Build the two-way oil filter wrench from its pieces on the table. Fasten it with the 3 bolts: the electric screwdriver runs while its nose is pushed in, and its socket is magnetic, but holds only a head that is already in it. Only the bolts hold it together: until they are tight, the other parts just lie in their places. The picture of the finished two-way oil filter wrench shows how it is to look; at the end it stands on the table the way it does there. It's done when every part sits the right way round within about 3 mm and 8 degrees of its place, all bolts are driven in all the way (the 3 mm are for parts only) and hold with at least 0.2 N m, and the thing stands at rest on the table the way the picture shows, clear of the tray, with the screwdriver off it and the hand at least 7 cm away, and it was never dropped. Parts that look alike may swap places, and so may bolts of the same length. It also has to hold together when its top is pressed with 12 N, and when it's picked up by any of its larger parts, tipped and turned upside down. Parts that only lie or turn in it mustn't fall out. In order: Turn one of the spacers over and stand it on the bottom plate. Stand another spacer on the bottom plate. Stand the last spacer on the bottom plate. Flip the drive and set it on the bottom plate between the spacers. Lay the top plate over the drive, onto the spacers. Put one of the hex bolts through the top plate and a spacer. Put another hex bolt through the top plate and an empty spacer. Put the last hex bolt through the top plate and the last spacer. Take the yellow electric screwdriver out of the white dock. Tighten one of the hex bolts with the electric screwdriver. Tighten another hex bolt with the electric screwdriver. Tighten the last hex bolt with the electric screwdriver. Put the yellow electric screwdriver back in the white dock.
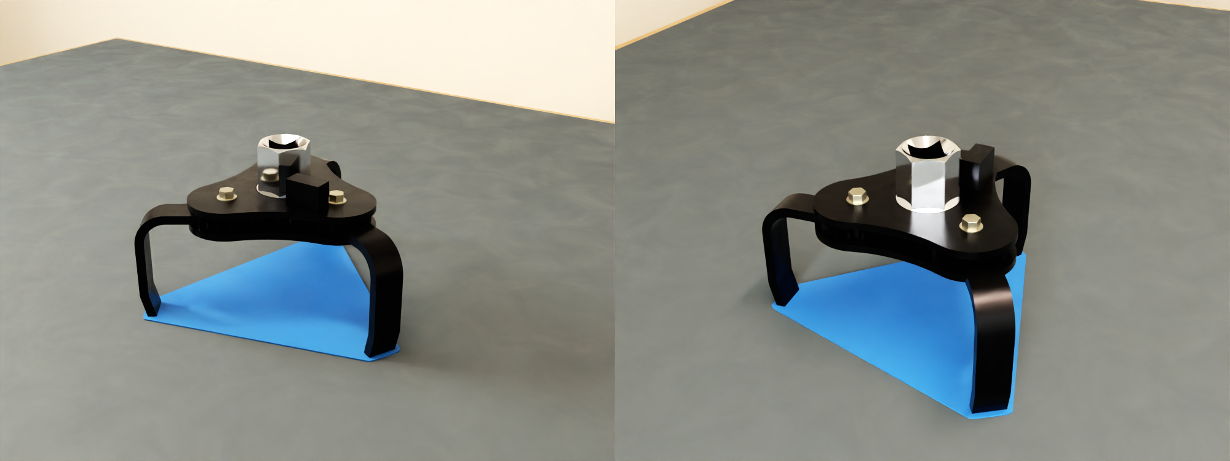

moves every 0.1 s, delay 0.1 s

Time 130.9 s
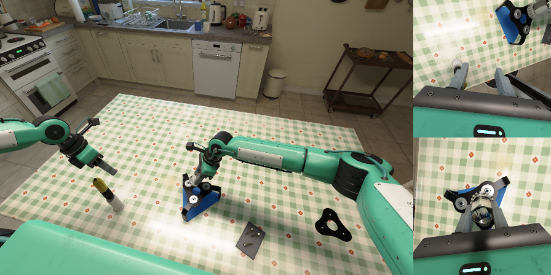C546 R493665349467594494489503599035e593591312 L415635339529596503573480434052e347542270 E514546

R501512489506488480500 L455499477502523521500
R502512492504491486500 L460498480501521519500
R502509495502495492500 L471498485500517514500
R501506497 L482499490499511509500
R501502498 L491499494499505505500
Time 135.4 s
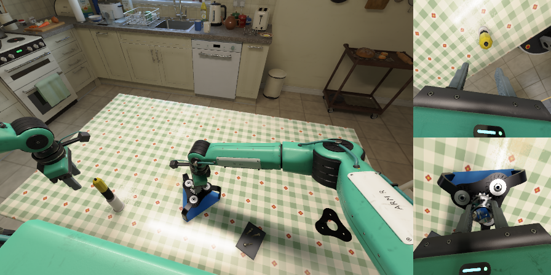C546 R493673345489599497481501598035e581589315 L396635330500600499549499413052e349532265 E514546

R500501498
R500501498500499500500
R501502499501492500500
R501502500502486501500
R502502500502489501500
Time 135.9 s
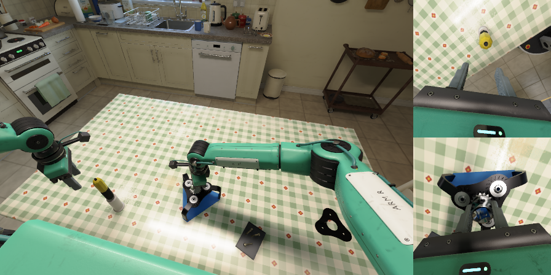C546 R492673346489599496473501596035e581589315 L396635331500600499549499413052e349532265 E514546

hold
R503501499500505499500
R504502499499511499500
R504502499499509499500
R504502499500503499500
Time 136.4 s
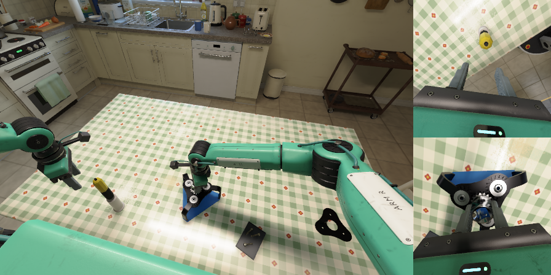C546 R493673346489599497479501598035e582589315 L396635331500600499549499413052e349532265 E514546

R503501500501497499500
R503502500501494498500
R502502500501495497500
R501500500502499496500
R501500499502502495500
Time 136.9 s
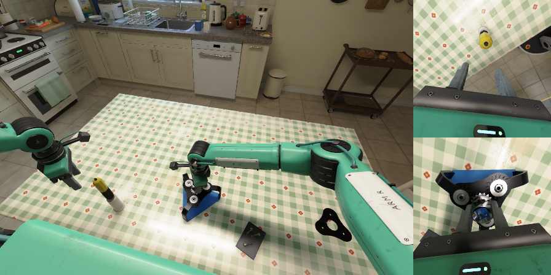C546 R493674346492600497475501597035e580589315 L396634331500600499549499413052e349532265 E514546

R501500498502504495500
R500500497501503495500
R500500498501501496500
R500501498500499498500
R500502499500497499500
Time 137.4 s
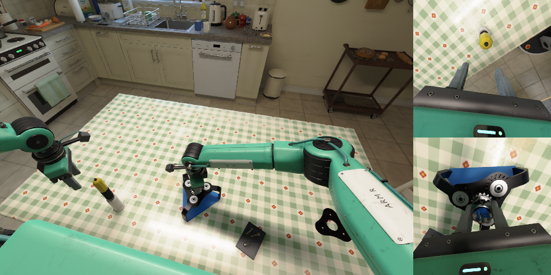C546 R493675345499600500477500597035e576588316 L396634330500600499549499413052e349532265 E514546

R500503499500497500500
hold
R500502499500500500500
R500502498500501500500
hold
hold
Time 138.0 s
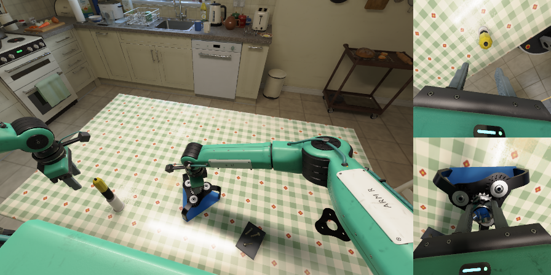C546 R493675346500600500476500597035e575588316 L396635331500600499549499413052e349532265 E514546

R500501498
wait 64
R500501498500500500519
hold
hold
hold
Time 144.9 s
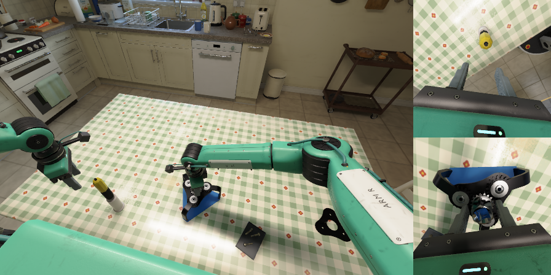C546 R493675345500600500476500597054e575588316 L396635330500600499549499413052e349532265 E514546

hold
R500497499
R500494499
R501488499
R501481499
R505477499
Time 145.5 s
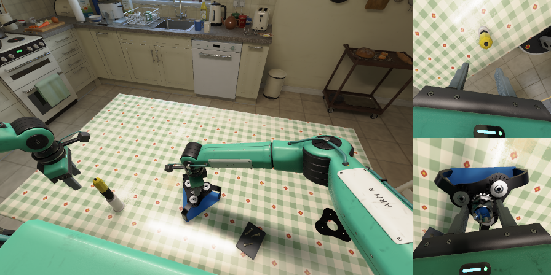C546 R493672345500600500476500597054e576586317 L396634330500600499549499413052e349532265 E514546

R510477497500500500476
R522484494
R534491492
R546499490
R552503489
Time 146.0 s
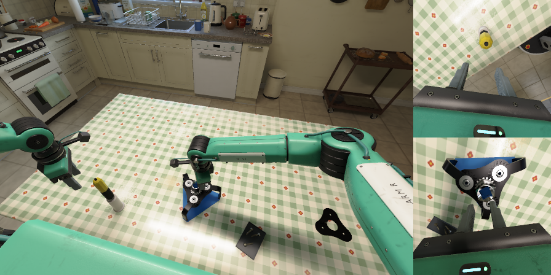C546 R503664343500600500476500597030e590580316 L396635330500600499549499413052e349532265 E514546

R555506489
R555507489
R555508488499501500500
R555508488
R555508489
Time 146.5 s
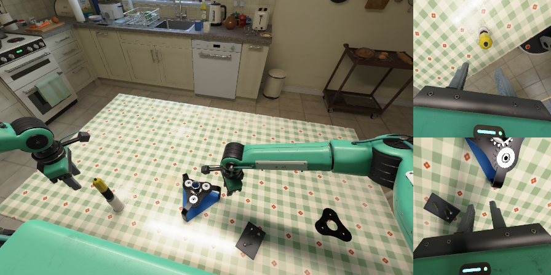C546 R531668338499600499477500597030e615579306 L395634330500600499549499413052e349532265 E514546

R554508489
R554508488
R554508488
R554508488
R554509488
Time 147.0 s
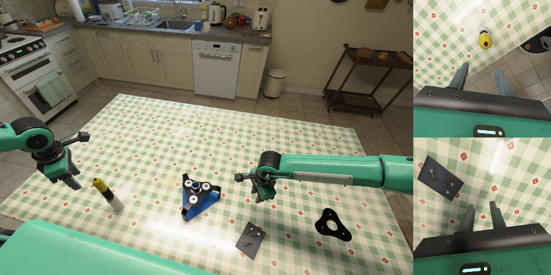C546 R558672332499600499477500597030e635578291 L395634331500600499549499413052e349532265 E514546

R554509489
R555509490500501500500
R555509490e525493469
R555509489
R554508489
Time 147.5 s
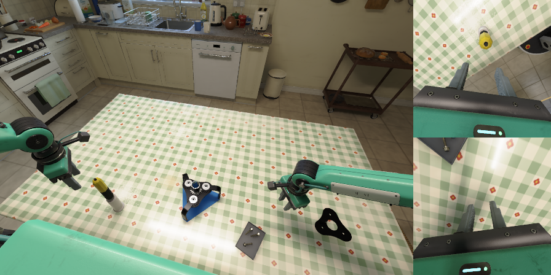C546 R586677327499600499478500598030e649575273 L395634331500600499549499413052e348532265 E514546

R554509487
R554509487
R553508489e513494473
R548507490 Le498504500
R541507492
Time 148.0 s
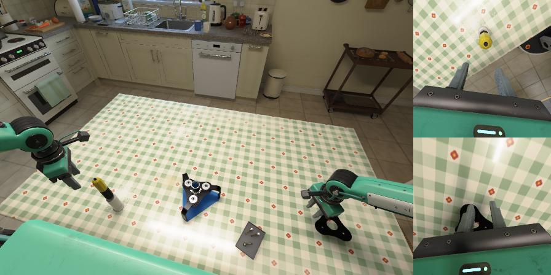C546 R614682322499600500478500598030e657573258 L395635331500600499549499413052e348533265 E514546

R530507493
R520506495
R511506496500501499500
R506504498
hold
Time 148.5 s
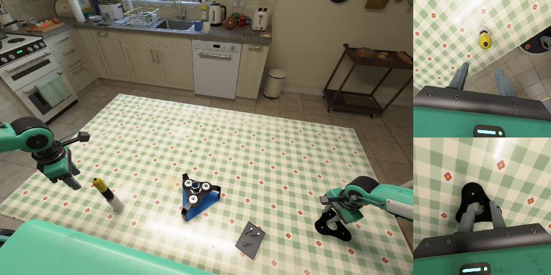C546 R626686319499600499479500598030e659574254 L395634331500600499549499413052e348533265 E514546

hold
hold
R500500499
hold
hold
hold
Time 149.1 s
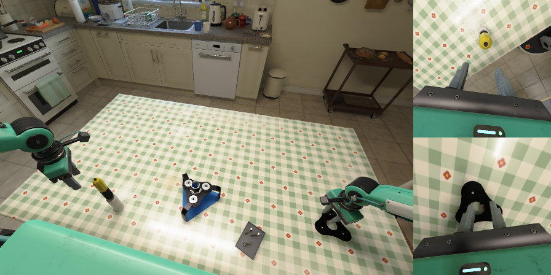C546 R626686320500600500479500598030e659574254 L395634331500600499549499413052e348533265 E514546

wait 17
R500501499
R500505498
R499511498
R499518498501499500500
R498521498
R499520499
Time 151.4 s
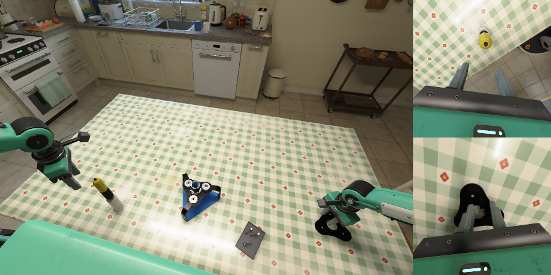C546 R626693319500600500478500598030e657577256 L395634331500600499549499413052e348533265 E514546

R499515499e495506509
R500509500
R500504500
hold
hold
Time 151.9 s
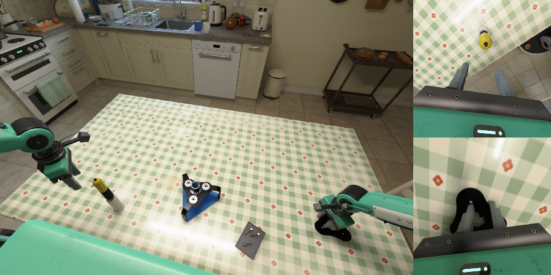C546 R626698319500600500478500598030e656580258 L395635331500600499549499413052e348533265 E514546

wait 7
R500500499
hold
hold
hold
hold
R500499499500500500470
hold
hold
hold
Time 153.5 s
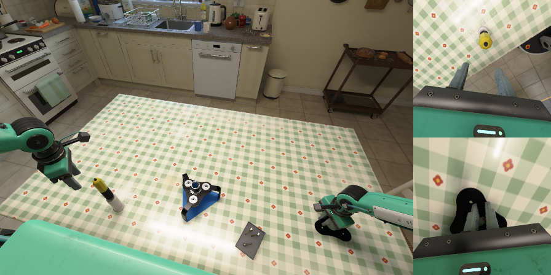C546 R626698319500600500478500598013e656580258 L395635331500600499549499413052e348533265 E514546

R500499499
R500497499
R499494499
R497488500500499500500
R492483500500498500500
R483479501500496500500
R474479503500494499500
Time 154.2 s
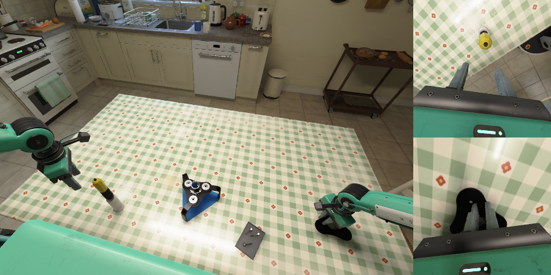C546 R623694319499600500476499597013e657577257 L395635331500600499549499413052e348533265 E514546

R463481505500491499500
R454482506500489500500
R450483506500488500500e488498527
R448484507500488500500
R448483507500488500500
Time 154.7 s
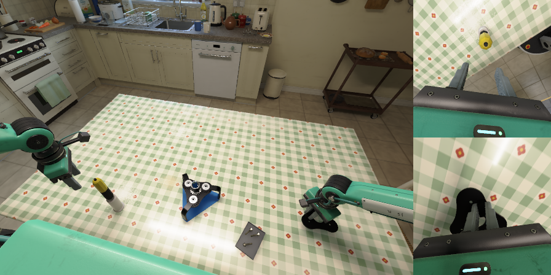C546 R602685322499600500459499591013e652575267 L395634331500600499549499413052e348533265 E514546

R448483506499488500500
R448483506500488500500
R448484506500487500500e476498535
R448483506500487500500
R448482507500488499500
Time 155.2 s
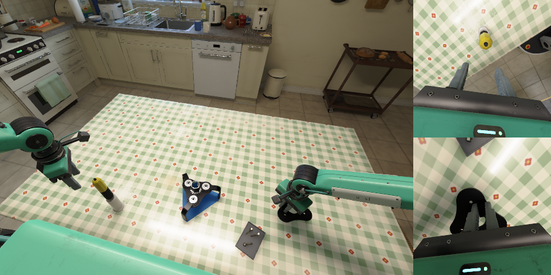C546 R575677326499600499440500580013e641575284 L395634331500600499549499413052e348533265 E514546

R448481507501488499500
R448482506501487500500
R448483506500487500500e465497531
R448484506500488500500
R448484507500488500500
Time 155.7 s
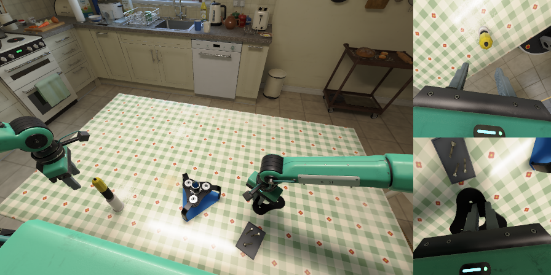C546 R547669330499600499424500564013e624575300 L395635331500600499549499413052e348533265 E514546

R449485505500488500500
R447486506501488500500e456497526
R447489505501487500500
R447491505501487500500
R447493505501488500500
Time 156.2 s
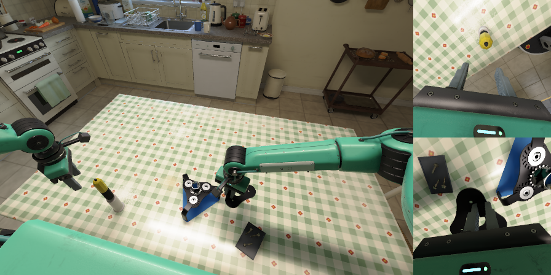C546 R520664333499600499411500546013e602575313 L395635330500600499549499413052e348533265 E514546

R447495506501488500500
R449496506500488500500
R453497506501489500500
R459499505501490500500
R470501504501493500500
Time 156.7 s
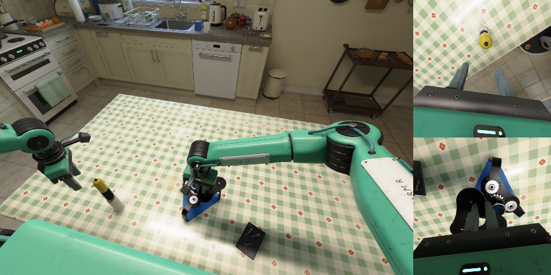C546 R494663337499600499403500526013e578578318 L396635330500600499549499413052e349533265 E514546

R481502502501496500500
R491502501501498500500
R497502500
hold
hold
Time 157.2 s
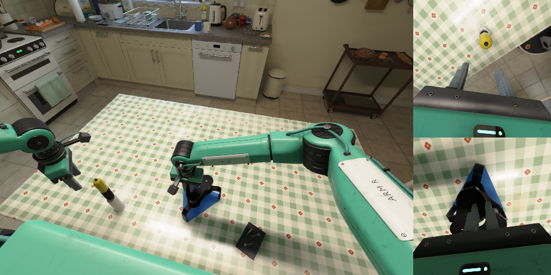C546 R486665338499600499402499520013e572580318 L396635330500600499549499413052e349533265 E514546

hold
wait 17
R501499498
R501500498501499499500
R501501498
R501501499
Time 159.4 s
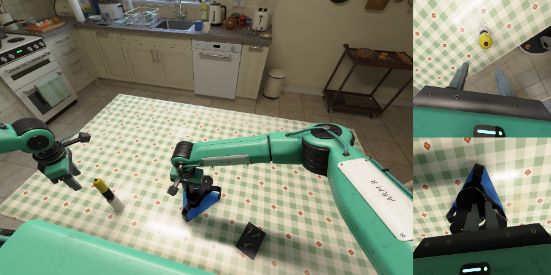C546 R486666338500600500402500519013e572580318 L396635330500600499549499413052e349533265 E514546

R501501499500500500500
R501501499
hold
R501499498
R500499498
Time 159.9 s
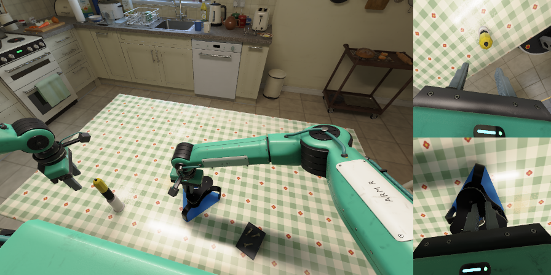C546 R486667338500600499402500519013e572581318 L396635330500600499549499413052e349533265 E514546

hold
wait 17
R501498499
R501502499
R501506499
R501511499
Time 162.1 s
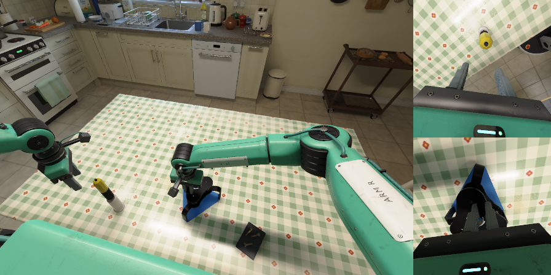C546 R486669338500600499402500519013e572582318 L396635330500600499549499413052e349533265 E514546

R501513499
R501510499
R501505500
R501503499
R501502499
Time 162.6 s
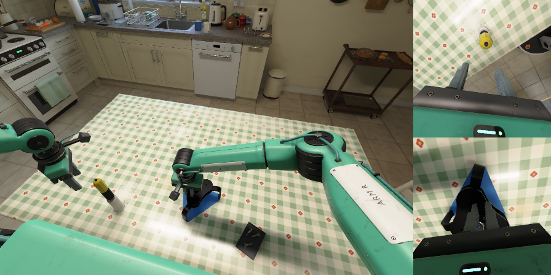C546 R486674338500600499402500519013e571585317 L396635330500600499549499413052e349533265 E514546

R501501499
hold
R501499499
hold
hold
hold
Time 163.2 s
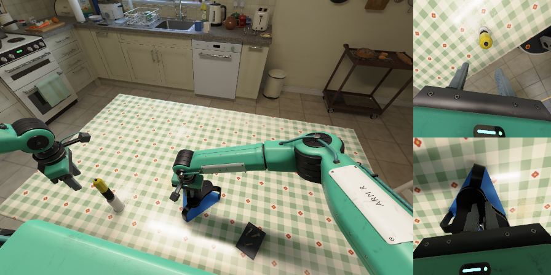C546 R486676338500600499402500519013e570586317 L396635330500600499549499413052e349533265 E514546

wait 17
R501498499
R500499499
R500500499501501500500
hold
R500499498
hold
hold
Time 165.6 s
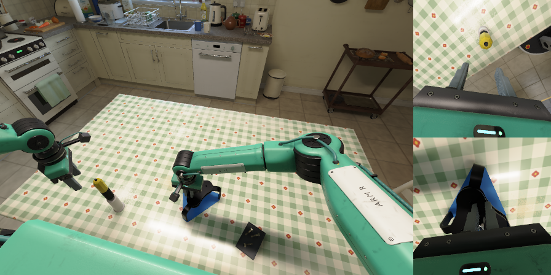C546 R486676338500600500402500520013e570586317 L396635330500600499549499413052e349533265 E514546

hold
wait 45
R500499498500500500514
R500500498499500500511
hold
R501498500
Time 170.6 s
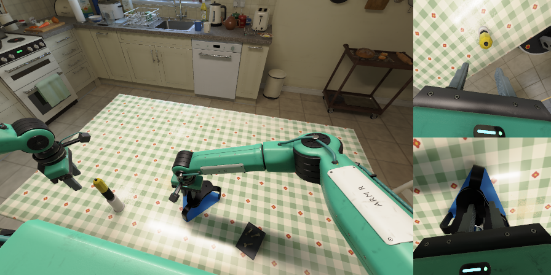C546 R486676338500600499402500520024e570586317 L396635330500600499549499413052e349533265 E514546

R501495500
R501489499
R501482498
R501477499
R502474498
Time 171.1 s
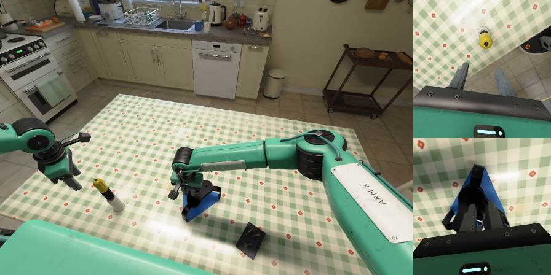C546 R486670338500600499402500520024e571582318 L396635330500600499549499413052e349533265 E514546

R508475496500502500500
R516479492500503500495
R527486487500506500500
R537492481500508500500
R544498477500510500505
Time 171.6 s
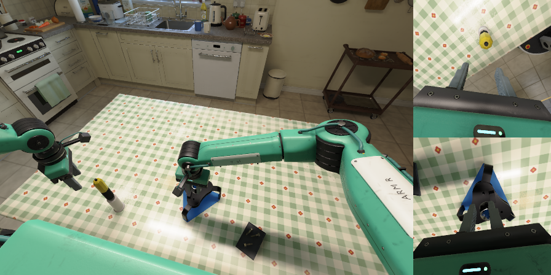C546 R496661333500600500404500528024e583576318 L396635330500600499549499413052e349533265 E514546

R547501475500511500500
R548503474500512500500
R549504474499512500500
R549505474499511500500e544497483
R549506474500511500500
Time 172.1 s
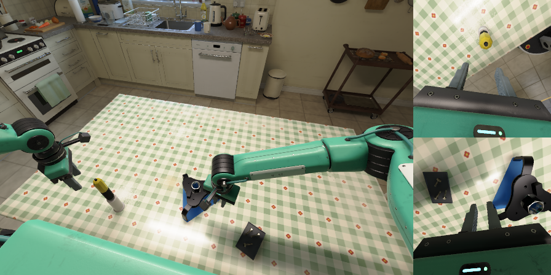C546 R520662321499600499412499547019e607574311 L395635331500600499549499413052e348533265 E514546

R549505474500511500500
R550505474500511500500
R547505475499511499500
R541505477499510499500
R530503483500507500500
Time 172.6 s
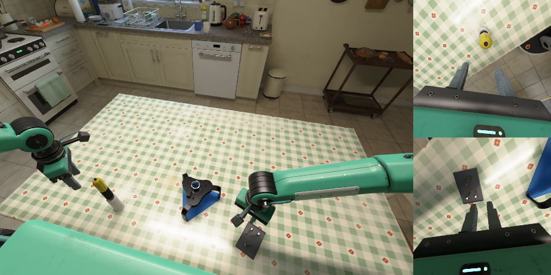C546 R544665308499600499422500563019e629574297 L395634331500600499549499413052e348533265 E514546

R520502488500504500500
R510501493
R504500497500501500500
R501499499500501500500
hold
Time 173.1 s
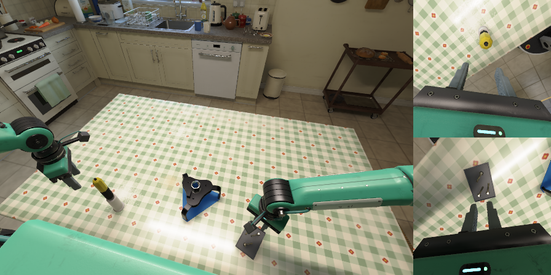C546 R549665305499600499425500567019e635574292 L395634331500600499549499413052e348533265 E514546

hold
hold
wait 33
R500503498501502499500
R499507497502505499500
R496515495503512497500
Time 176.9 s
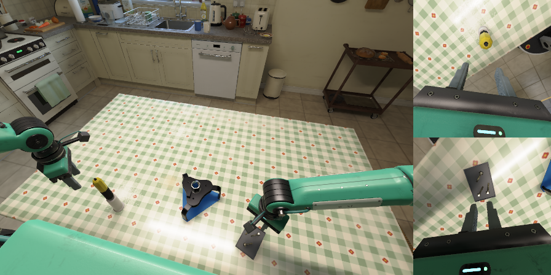C546 R549666305500600500427500568019e634575292 L395634331500600499549499413052e348533265 E514546

R494523493504519495500e483523508
R491532490505525492500
R490536489506528491500
R490537488506527491500
R491534489505525492500
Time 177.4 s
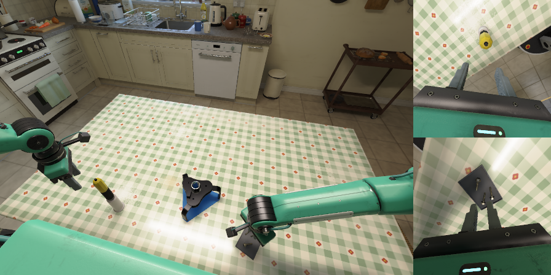C546 R545682301513599505458501591019e622594296 L395635331500600499549499413052e348533265 E514546

R494528491503519494500
R497521494501512496500
R499513496500506498500
R500507498
R500503499
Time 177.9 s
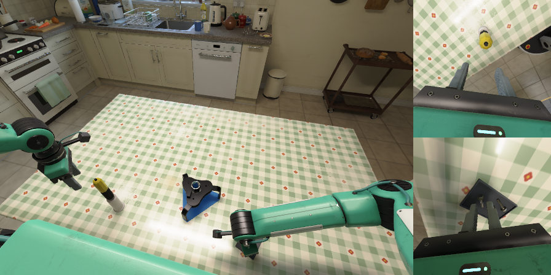C546 R543694298523597503483501598019e615604295 L395635331500600499549499413052e348533265 E514546

hold
hold
hold
R501499499
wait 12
R500501499
R499504498501501500500
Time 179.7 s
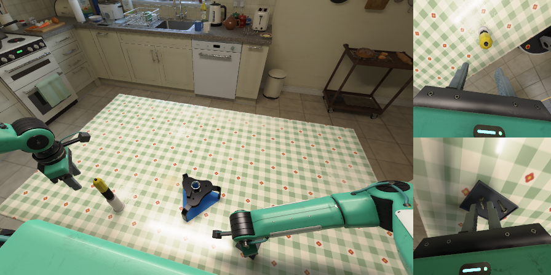C546 R543694298523597503482501598019e615604295 L395635331500600499549499413052e348533265 E514546

R499507498
R500510498
R500509498
R500507498
R500503499500500500500
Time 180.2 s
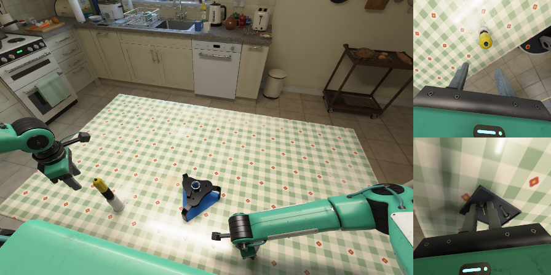C546 R542699298523597504483500599019e614607295 L395635331500600499549499413052e348533265 E514546

R501501499
hold
R501500499500500500481
hold
hold
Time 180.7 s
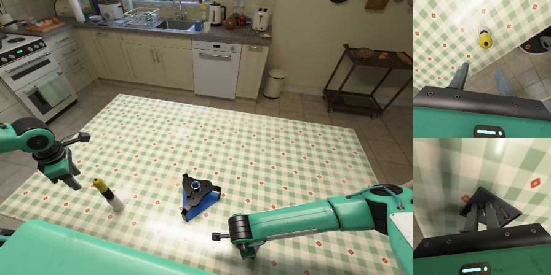C546 R542699298523597503483501599013e614607295 L395635331500600499549499413052e348533265 E514546

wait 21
R500497499
R500493499
R500485499
R500477499
R499469501500501501500
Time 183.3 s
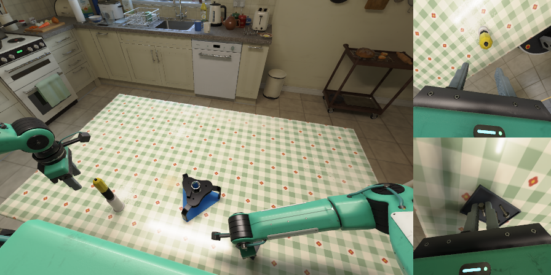C546 R542695298523597503483501599013e615604295 L395635331500600499549499413052e348533265 E514546

R496464504499502503500
R492461509498503507500
R487460515498505511500
R481460521498507515500e514480500
R476461526498508519500
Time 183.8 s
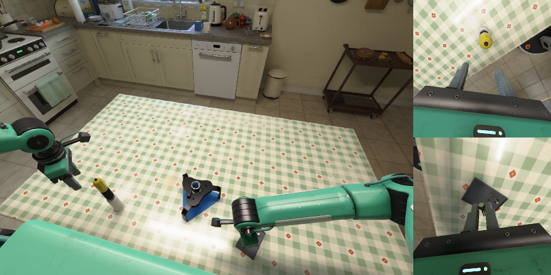C546 R538676303512599500489501599013e621595296 L395635331500600499549499413052e348533265 E514546

R473461530498509522500
R472463532499509523500
R472465534500509523500
R471467536501509523500
R469470539501510523500
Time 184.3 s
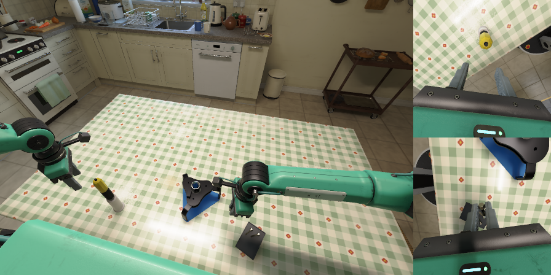C546 R523657320473596499504502600013e626592293 L395635331500600499549499413052e348533265 E514546

R468472541502510523500
R467477542503509523500
R467482542504509522500
R471494537504508520500e486520500
R476506531504507516500
